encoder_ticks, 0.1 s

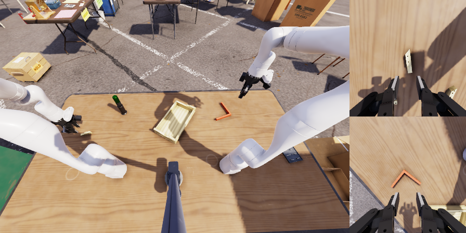R joints -58 20 -57 101 18 69 53, 421 -427 1021, 0 0 -100, -84 54 0, 36. L joints -65 31 -20 114 16 37 117, 309 631 852, 0 0 -100, -99 -14 0, 36. Camera -90 -2 1573, 54 -2 -84, -3 -100 0
1390,2280,1402,3195,2255,2829,2655,36,1311,2399,1825,3347,2234,2474,3376,36

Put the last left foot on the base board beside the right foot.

1390,2280,1402,3195,2255,2829,2655,36,1339,2413,1846,3368,2243,2441,3333,36
